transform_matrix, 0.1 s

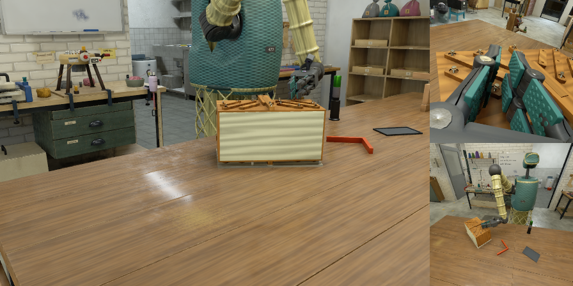R 724 -367 208, 49 -86 -14, -87 -49 -9, 13. Base. Camera 1552 -1230 387, -79 54 -29, 56 83 -1
matrix: -0.005 -0.870 0.493 0.724 -0.167 -0.485 -0.858 -0.367 0.986 -0.086 -0.143 0.208; gripper: 0.013
base: 0.000 0.000 0.000

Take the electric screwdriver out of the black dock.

matrix: -0.003 -0.877 0.481 0.722 -0.170 -0.474 -0.864 -0.365 0.985 -0.084 -0.147 0.222
